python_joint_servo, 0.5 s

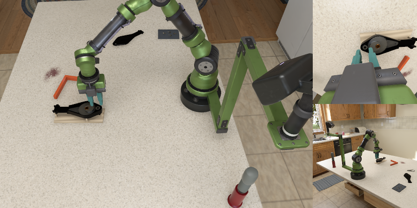R joints 17 32 34 100 -39 64 -84, 427 66 90, 0 -1 -100, 100 3 0, 24. Camera 249 765 891, -5 -64 -77, -100 8 0
arm.servo_j([0.294, 0.563, 0.592, 1.739, -0.685, 1.125, -1.461])
arm.gripper.move(0.024)

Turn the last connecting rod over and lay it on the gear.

arm.servo_j([0.367, 0.544, 0.557, 1.747, -0.622, 1.095, -1.385])
arm.gripper.move(0.064)
